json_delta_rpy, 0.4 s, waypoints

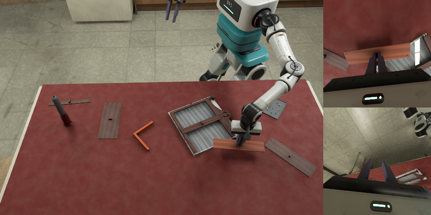R 397 -245 240, 35 24 -91, -57 82 0, 40. L 418 642 80, 0 0 -100, 88 -47 0, 7. Base. Camera 1011 1109 1235, -22 -57 -79, -92 39 -2

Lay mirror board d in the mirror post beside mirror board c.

{"right": {"position": {"x": -0.1, "y": -0.1, "z": 0.0}}, "left": {"position": {"x": 17.2, "y": -31.9, "z": 0.1}, "rotation": {"roll": -0.1, "pitch": -0.4, "yaw": -28.5}, "grip": 0.00}}
